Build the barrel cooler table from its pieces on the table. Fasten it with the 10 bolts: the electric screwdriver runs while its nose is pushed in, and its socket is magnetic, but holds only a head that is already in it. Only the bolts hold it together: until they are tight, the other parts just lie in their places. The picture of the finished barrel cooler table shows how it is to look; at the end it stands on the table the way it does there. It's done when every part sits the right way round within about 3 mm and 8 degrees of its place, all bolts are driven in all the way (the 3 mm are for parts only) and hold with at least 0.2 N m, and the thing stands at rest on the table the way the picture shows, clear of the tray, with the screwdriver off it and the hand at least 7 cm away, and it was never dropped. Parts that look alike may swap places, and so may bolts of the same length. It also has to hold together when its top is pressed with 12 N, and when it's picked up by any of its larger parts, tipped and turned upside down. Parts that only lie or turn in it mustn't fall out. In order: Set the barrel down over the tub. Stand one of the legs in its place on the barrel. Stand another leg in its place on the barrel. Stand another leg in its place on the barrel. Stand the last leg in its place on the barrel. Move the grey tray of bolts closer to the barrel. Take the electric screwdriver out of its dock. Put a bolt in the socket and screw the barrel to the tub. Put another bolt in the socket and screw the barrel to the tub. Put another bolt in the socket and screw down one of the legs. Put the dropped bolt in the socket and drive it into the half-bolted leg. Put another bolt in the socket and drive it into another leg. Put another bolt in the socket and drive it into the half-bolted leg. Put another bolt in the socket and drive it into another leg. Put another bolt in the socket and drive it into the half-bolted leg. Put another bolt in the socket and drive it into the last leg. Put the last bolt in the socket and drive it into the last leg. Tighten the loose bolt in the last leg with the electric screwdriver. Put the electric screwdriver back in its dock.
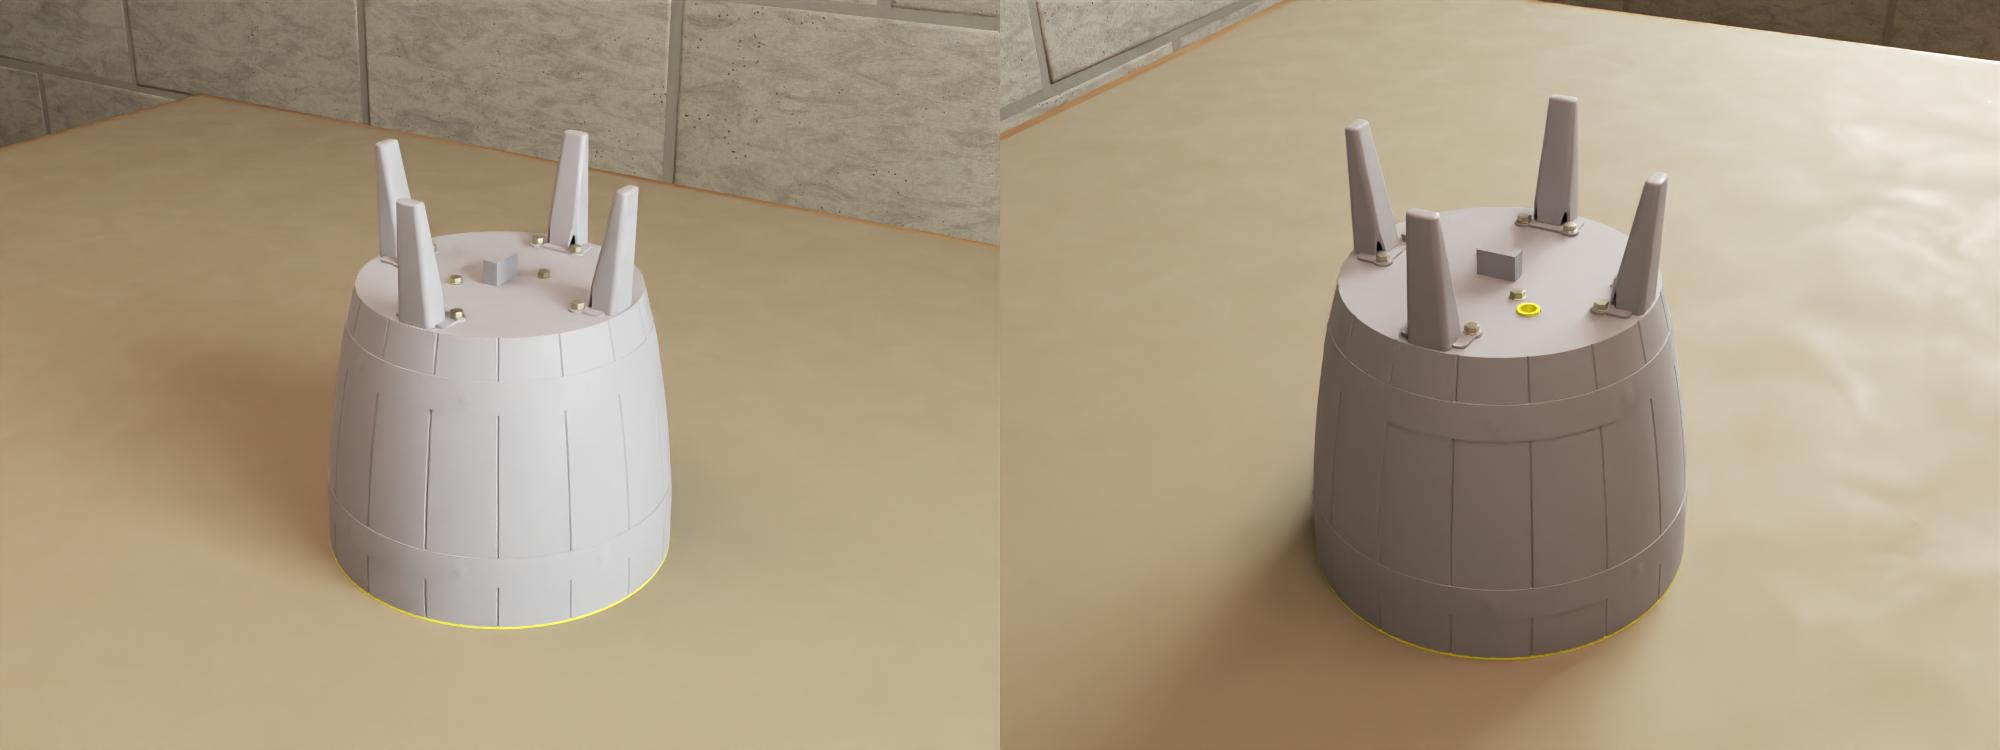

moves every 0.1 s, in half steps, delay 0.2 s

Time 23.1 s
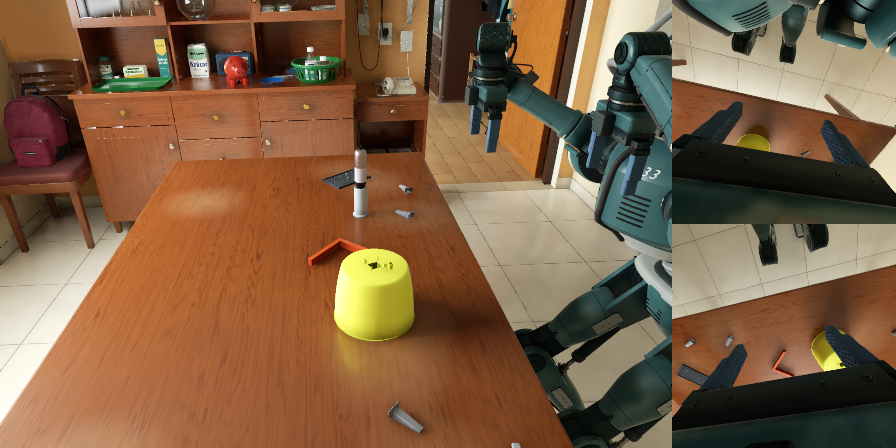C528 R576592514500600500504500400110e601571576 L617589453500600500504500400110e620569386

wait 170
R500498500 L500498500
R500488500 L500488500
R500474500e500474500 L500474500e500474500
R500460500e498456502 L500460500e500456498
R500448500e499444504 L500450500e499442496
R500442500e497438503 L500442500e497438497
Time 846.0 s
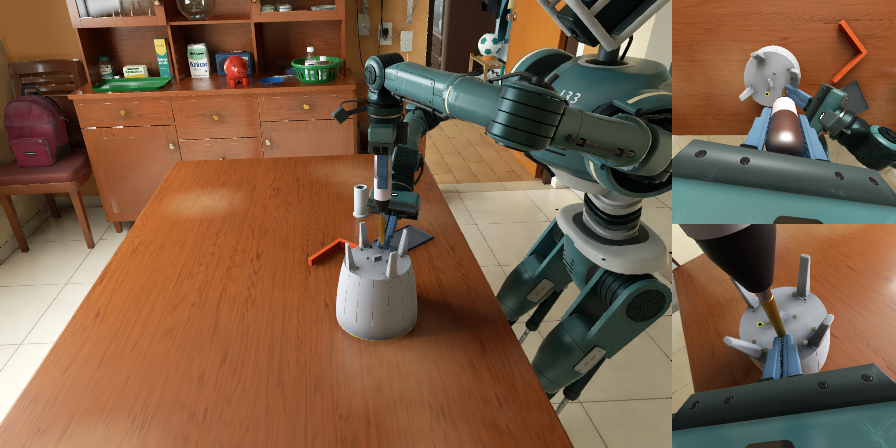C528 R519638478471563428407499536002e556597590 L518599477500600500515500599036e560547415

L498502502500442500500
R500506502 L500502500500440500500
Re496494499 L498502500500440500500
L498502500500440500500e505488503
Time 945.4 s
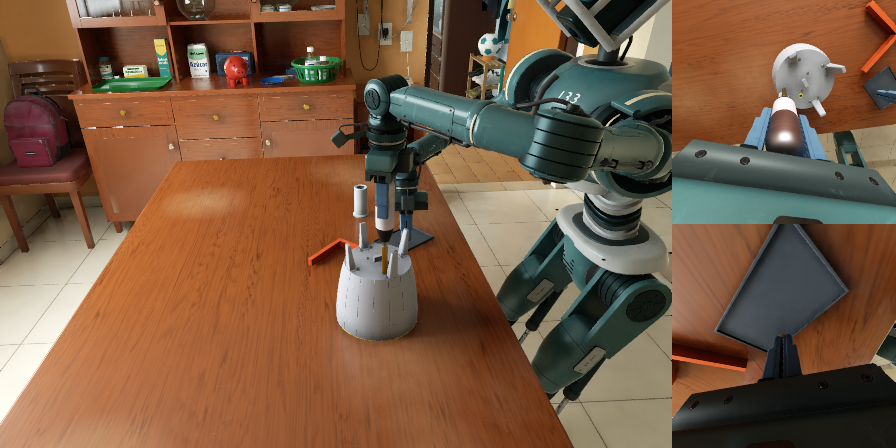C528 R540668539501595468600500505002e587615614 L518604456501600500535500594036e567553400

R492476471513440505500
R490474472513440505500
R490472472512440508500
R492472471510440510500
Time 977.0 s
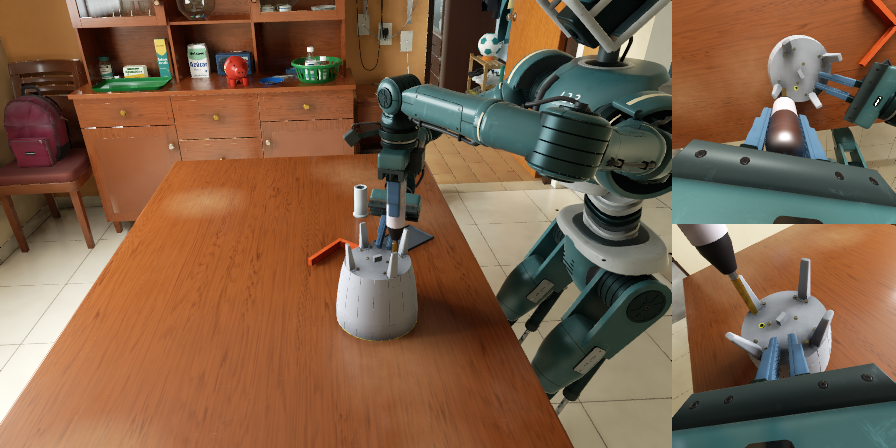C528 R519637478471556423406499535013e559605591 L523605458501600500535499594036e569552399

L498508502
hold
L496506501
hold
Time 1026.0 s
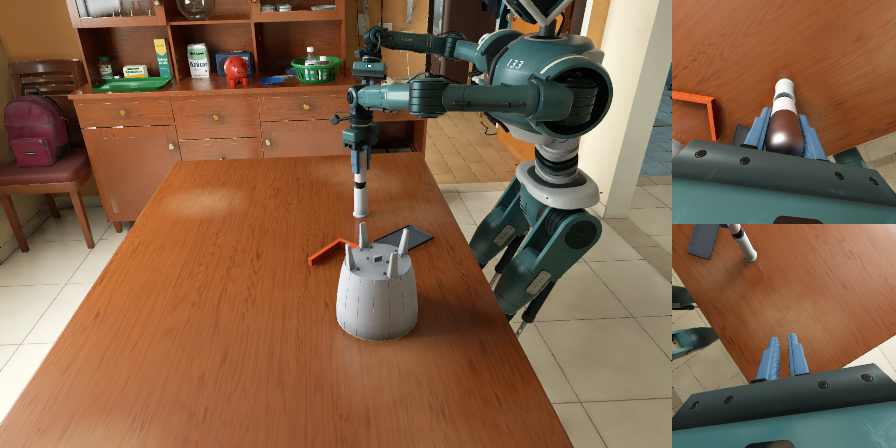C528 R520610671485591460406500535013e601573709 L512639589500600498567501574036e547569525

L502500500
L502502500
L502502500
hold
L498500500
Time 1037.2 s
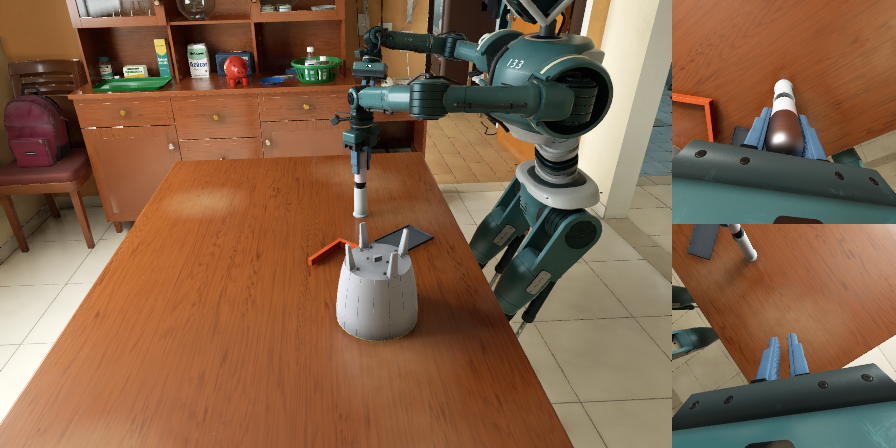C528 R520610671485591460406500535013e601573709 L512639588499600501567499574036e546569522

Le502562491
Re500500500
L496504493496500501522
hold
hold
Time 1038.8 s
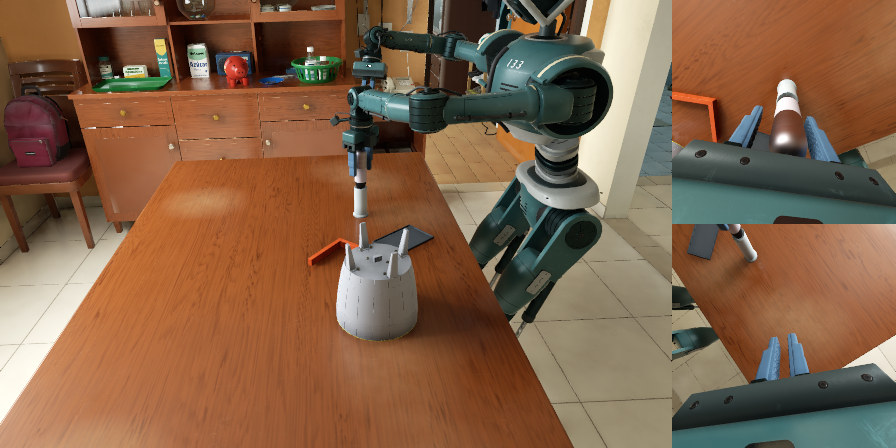C528 R520610671485591460406500535013e601573709 L511639587499600499567501574058e547576522

L498442500
L500424502
L500414502
L500418500
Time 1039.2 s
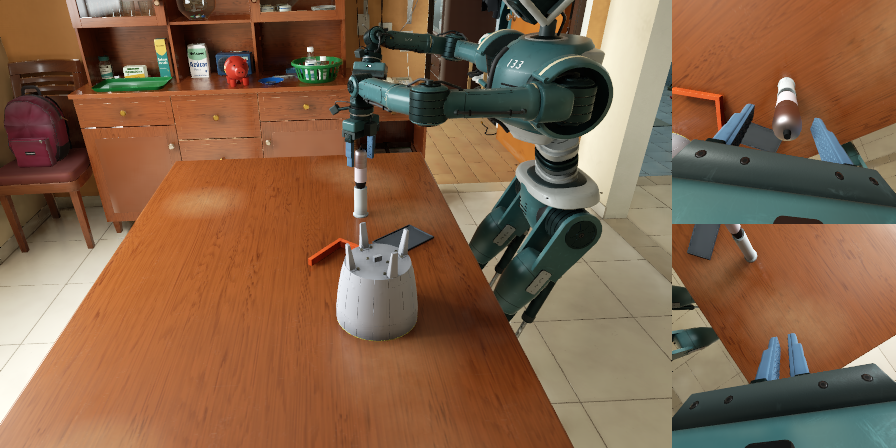C528 R520610671485591460406500535013e601573709 L512629587499600499567501574080e546572521

L498428500
L498442498
L500454498
L502470500
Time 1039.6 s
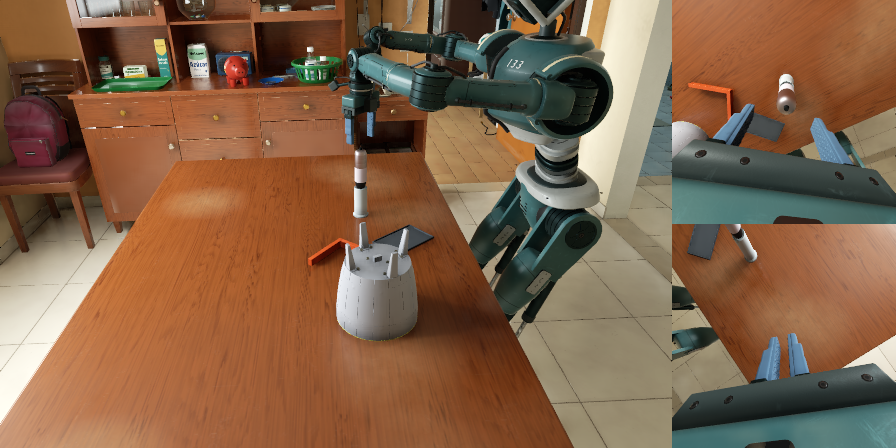C528 R520610671485591460406500535013e601573709 L511611588499600499567501574080e547562522

L500484500
L500494500
L500498500
hold
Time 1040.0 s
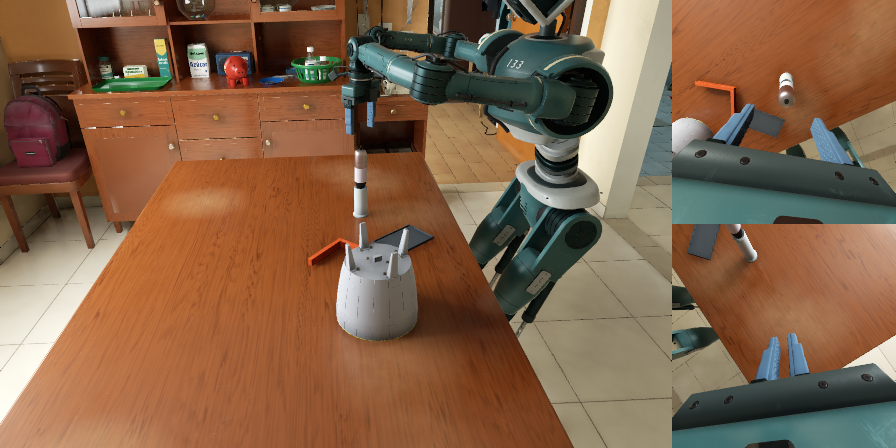C528 R520610671485591460406500535013e601573709 L511607587499600499567501574080e547560522

hold
hold
hold
hold
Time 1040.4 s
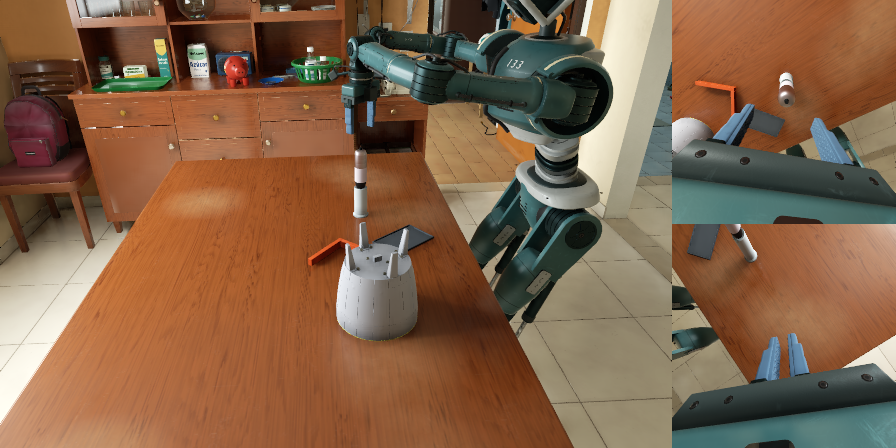C528 R520610671485591460406500535013e601573709 L512607587499600499567501574080e547560522

hold
hold
hold
hold
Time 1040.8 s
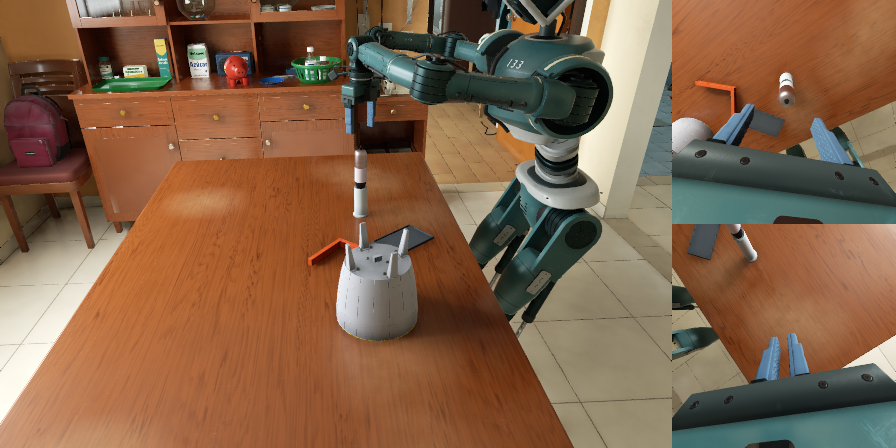C528 R520610671485591460406500535013e601573709 L512607587499600499567501574080e547560522

done
